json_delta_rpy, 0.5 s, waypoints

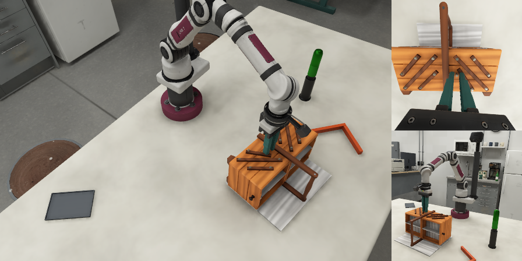R 443 -89 174, -1 0 -100, -20 -98 0, 12. Camera 645 -603 921, -44 45 -78, 77 64 -6

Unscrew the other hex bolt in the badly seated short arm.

{"arm": {"grip": 0.04}}
